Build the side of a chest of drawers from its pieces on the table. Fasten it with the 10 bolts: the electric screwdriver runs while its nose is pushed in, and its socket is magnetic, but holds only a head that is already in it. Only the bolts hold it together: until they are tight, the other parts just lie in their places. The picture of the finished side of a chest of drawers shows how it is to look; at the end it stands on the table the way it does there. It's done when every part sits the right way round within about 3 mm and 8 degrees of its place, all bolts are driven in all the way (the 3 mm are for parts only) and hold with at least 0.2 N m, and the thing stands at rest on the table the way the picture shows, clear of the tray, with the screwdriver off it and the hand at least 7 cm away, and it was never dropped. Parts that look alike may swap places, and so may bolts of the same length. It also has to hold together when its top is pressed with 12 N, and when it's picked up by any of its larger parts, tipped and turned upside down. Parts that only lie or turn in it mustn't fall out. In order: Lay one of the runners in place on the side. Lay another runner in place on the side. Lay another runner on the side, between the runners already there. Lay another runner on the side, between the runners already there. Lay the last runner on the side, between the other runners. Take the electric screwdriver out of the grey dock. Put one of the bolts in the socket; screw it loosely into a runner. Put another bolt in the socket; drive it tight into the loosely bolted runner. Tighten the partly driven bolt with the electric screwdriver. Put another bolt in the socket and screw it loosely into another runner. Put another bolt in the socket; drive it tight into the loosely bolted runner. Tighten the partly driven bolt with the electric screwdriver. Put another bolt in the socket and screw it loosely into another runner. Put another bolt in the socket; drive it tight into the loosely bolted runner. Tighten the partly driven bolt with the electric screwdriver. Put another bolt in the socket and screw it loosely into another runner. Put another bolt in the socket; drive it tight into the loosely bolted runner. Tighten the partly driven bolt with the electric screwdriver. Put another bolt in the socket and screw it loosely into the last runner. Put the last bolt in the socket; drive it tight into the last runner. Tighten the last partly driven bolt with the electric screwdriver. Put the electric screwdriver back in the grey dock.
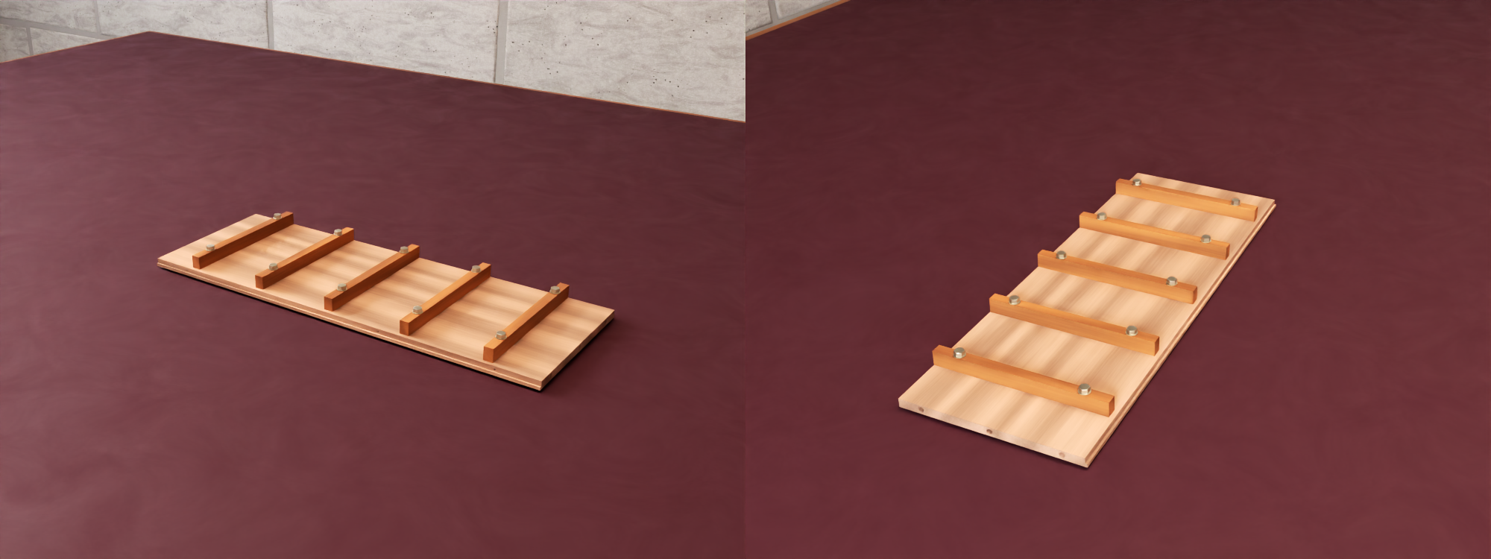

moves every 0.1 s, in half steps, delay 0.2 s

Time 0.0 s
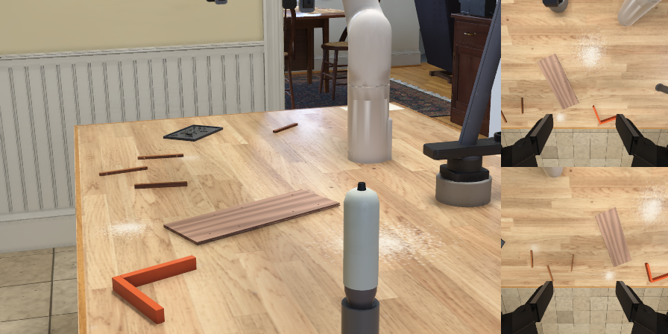C515 R481520612502600500522500402085e533439672 L515518541499600500523500403085e585436505

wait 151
R498504501500500500460
R496514501500500500460
R491530505500502500460
R482554508500504500462
R474574511500504500500
R468586512500504500500
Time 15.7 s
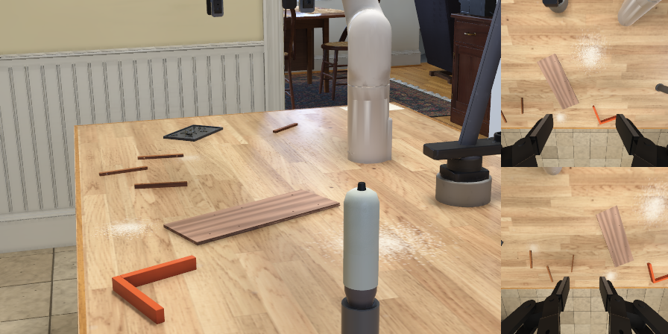C515 R479524613502600500521500402045e532440672 L515518541499600500523500403085e585436505

R468592510498504501500
R468594510498506501500
R468594510501506502500
R466594511501504502500
R466596511499504503500
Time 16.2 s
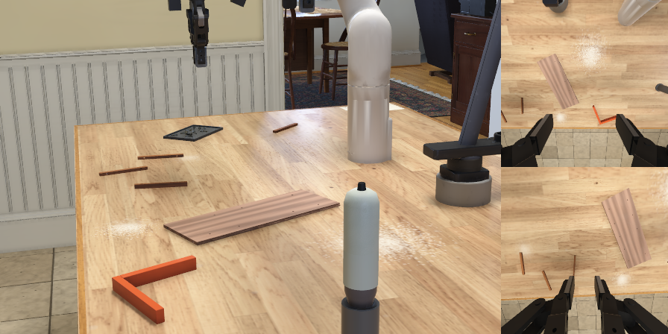C515 R471549616503600500516500401030e520444673 L515518541499600500523500403085e585436505

R466596513499504503500
R468594512500506500500
R468594512500506500500
R466596513499504503500
R466594513499504503500
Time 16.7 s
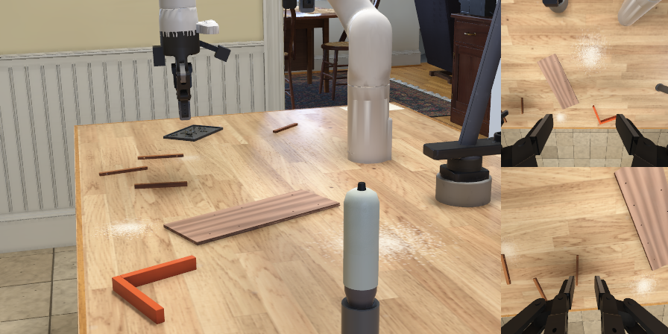C515 R462575619503600500511500401030e504452672 L515518541499600500523500403085e585436505

R468586512
R470570510
R473554509
R480536504
R490520503501502502500
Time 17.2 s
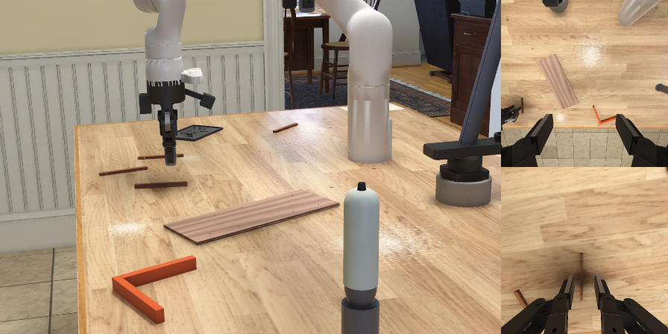C515 R453597622503600500509500400030e489464670 L515518541499600500523500403085e585436505

R496508499
hold
hold
hold
hold
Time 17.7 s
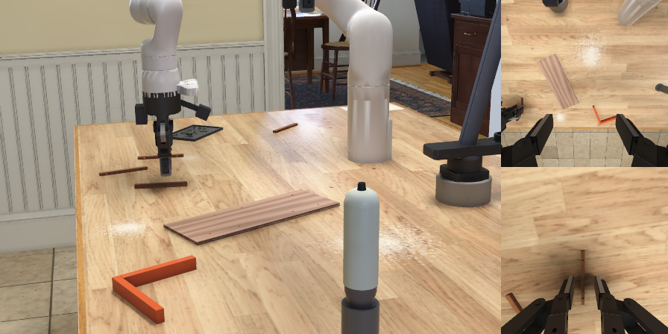C515 R451601623502600500508500400030e485467669 L515518541499600500523500403085e585436505

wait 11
R496502501
R494506502
R490514501
R485522501
R485524501
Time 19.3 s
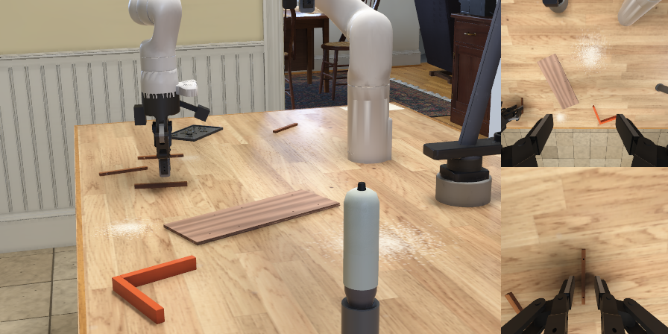C515 R450602623502600500508500400030e485468669 L515518541499600500523500403085e585436505

R492524501
R496516499
R500512500
hold
hold
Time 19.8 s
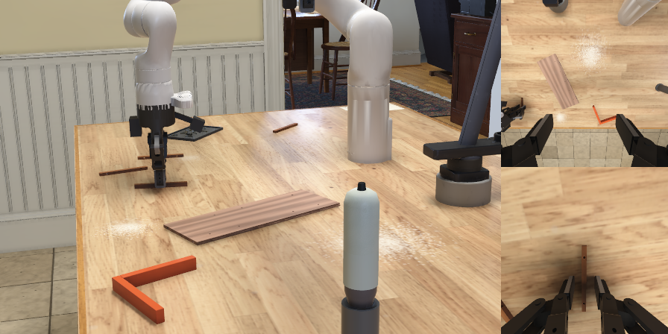C515 R448607623502600500508500400030e481472668 L515518541499600500523500403085e585436505

hold
R498500501500500500470
hold
R500500500
hold
hold
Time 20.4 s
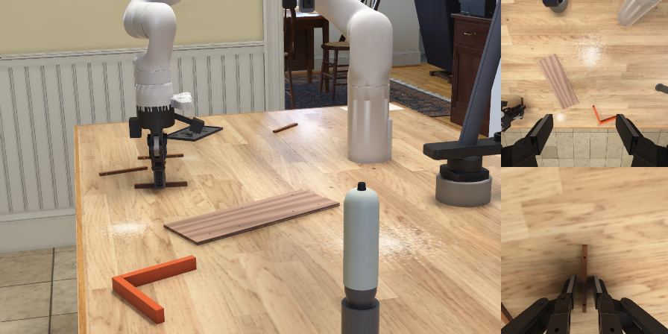C515 R448608623502600500508500400013e481472668 L515518541499600500523500403085e585436505

hold
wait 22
R502496499 L501500497500498500460
R504486499 L504504492500494500460
R508470498500502500500 L508510480500488500460
R515446495 L516518465500480500460
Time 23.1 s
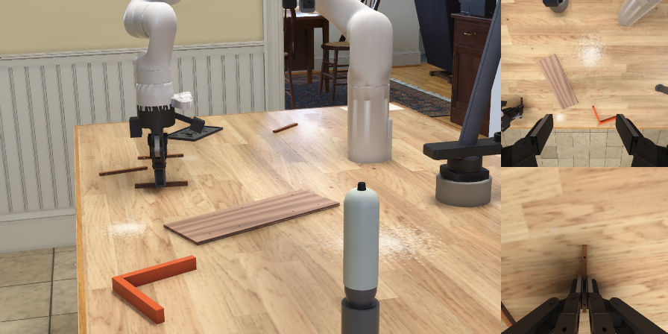C515 R448607623502600500508500400005e481472668 L515518541499600500524500403085e585436505

R527436487500506500500 L523522453500470500469
R541446478500514500500 L526526445500464500500
R558468471499522498500 L527528441500462500500
R567486468500530500500 L529530440500462500500
R572496464500534500500 L530528438500462500500
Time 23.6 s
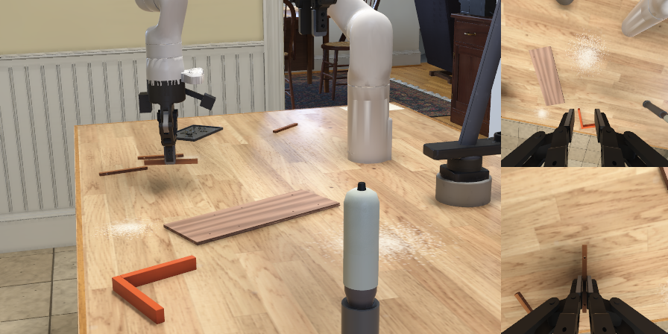C515 R456594620502600500500500400005e490463668 L520524529500600500547500412030e593435504

R574500463499536498500 L530530438500462500500
R572498464500536500500 L529528440500462500500
R573500466500536500500 L529528440500462500500
R575500465500536500500 L529528440500462500500
R573498466499536498500 L530528442498462501500
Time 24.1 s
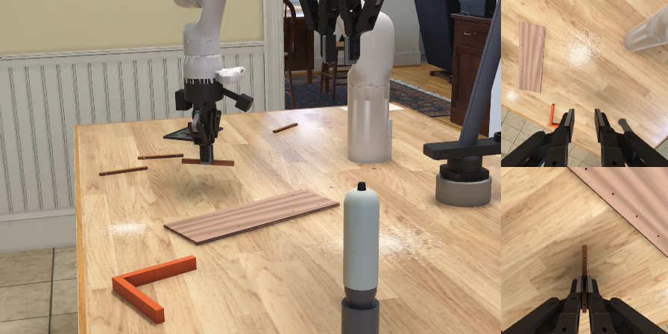C515 R475593611502600500468500405005e500456658 L527532513500600500575500434030e603435506

R575500465499536498500 L527528441498464501500
R575500465500536500500 L529528440500464500500
R574502463500536500500 L531528440500462500500
R572500464498536501500 L529528440498462501500
R573504466500534500500 L528530438498462501500
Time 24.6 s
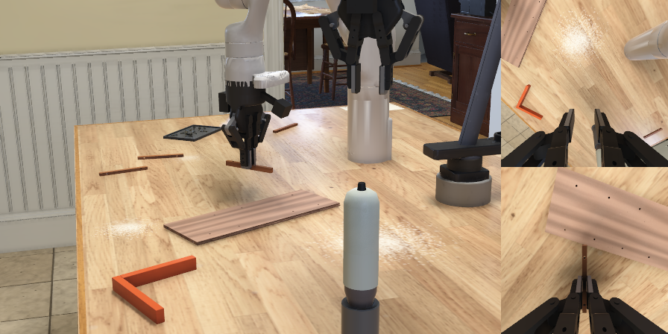C515 R495594601502600499438501422005e511451646 L535540497500600500593500464030e608436508

R573512466500528500500 L529530440500462500500
R567522468500520500500 L529528440500462500500
R555530474500512500500 L527528441498462501500
R542530480 L527528441498462501500
R527524487 L529528440500462500500
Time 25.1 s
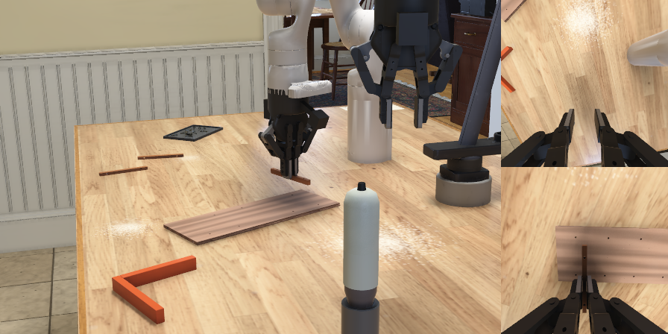C515 R514597592501600499420500441005e521450633 L542548480500600500600500500030e608436510

R517516493498500501500 L528528438500462500500
L528530438497462499500
L529530440497462499500
L527528441498462501500
R500500500 L527528441498462501500
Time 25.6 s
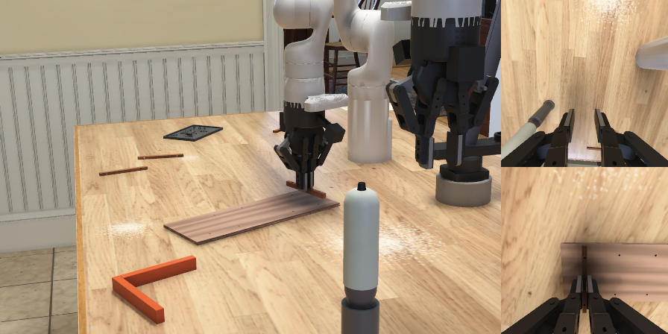C515 R520602590501600499419500442005e523452625 L550556463500600500594500535030e601435507

L529528440500462500500
L529528440500462500500
L529528440498462501500
L529530440498462501500
L529530440498462501500
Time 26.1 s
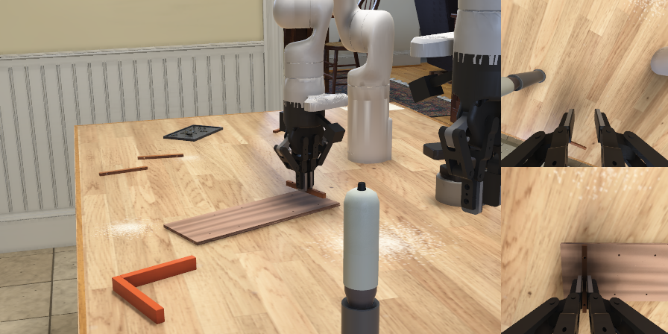C515 R520602590501600499419500442005e523452625 L557564446500600500575500566030e592436499

L529530440500462500500
L527530441500462500500
L527530441498462501500
L528528438497462499500
L528528438500464500500
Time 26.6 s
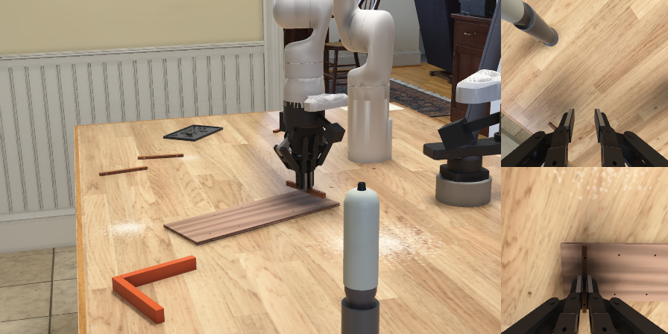C515 R520602590501600499419500441005e523452625 L565572430500600500547500588030e582438486

L528528438500464500500
L529528440498462501500
L529530440498462501500
L530530442500462500500
L529532440500462500500
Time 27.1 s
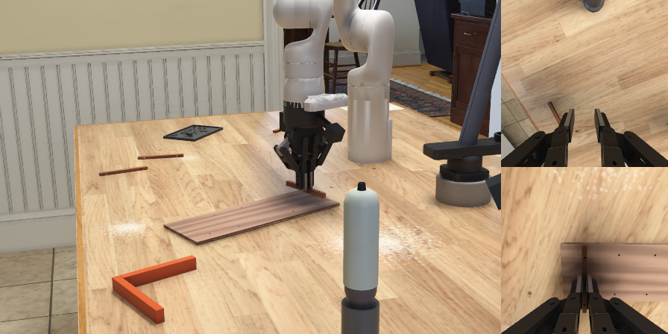C515 R520602590501600499419500441005e523452625 L573580413501600500513500599030e574444470

L529534440498466501500
L528544443498474501500
L523552448498482501500
L520554458500490500500
L516548465
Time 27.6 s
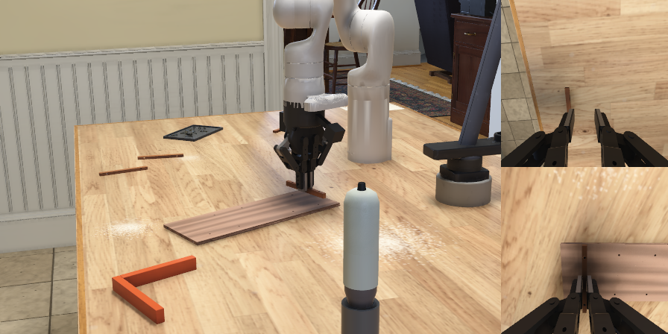C515 R520602590501600499419500442005e523452625 L581590397501600500483500598030e571453453

L512534477
L505520488
L502508493
hold
hold
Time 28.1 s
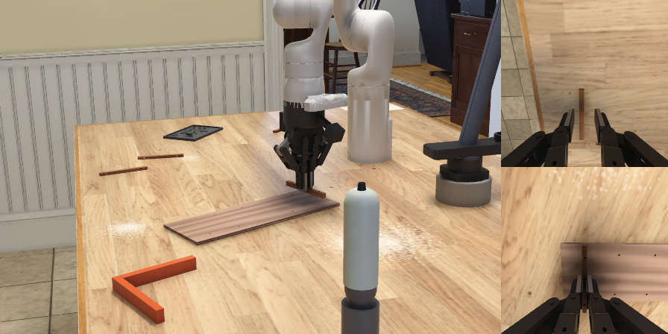C515 R520602590501600499419500441005e523452625 L585600390501600500480500598030e571462441

hold
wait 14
R499504503
R497508505500502500500
R499514509
R499516509
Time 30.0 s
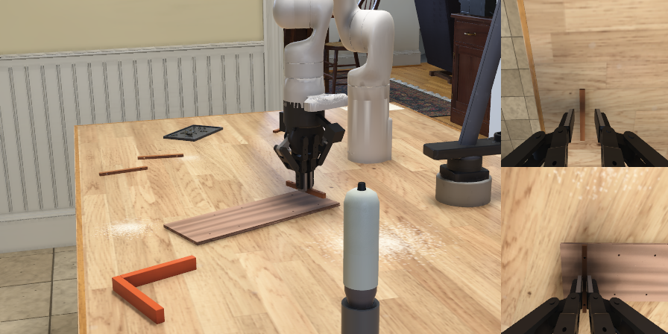C515 R520602590501600499419500441005e523452625 L584600390501600500480500598030e572462441

R499516504
R501510502
R500508500
R500506500
R500504500500500500514
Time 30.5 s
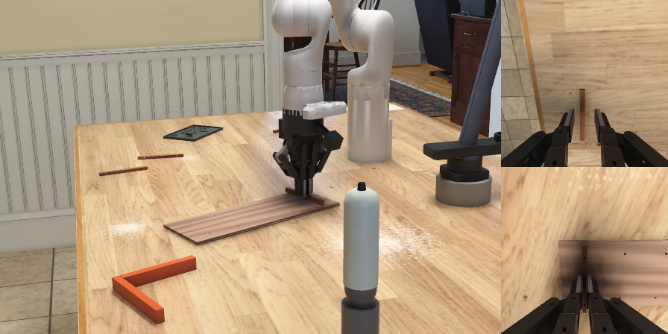C515 R519606591501600499418500442005e521454623 L584600390501600500480500598030e572462441

R500504500500500500511
hold
hold
hold
hold
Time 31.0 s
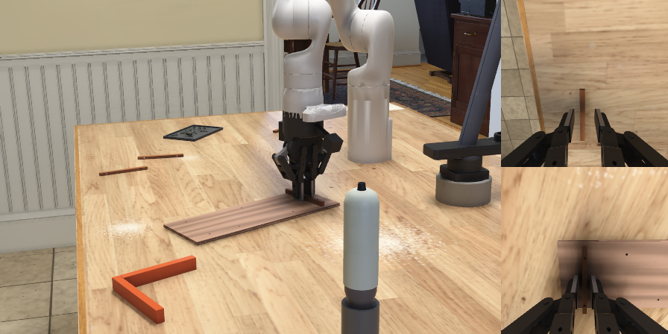C515 R519607591501600499418500442017e521454622 L585600390501600500480500598030e572462441

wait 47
L496504499
L491508497
L483518493
L480522492
L484526495
L491522497
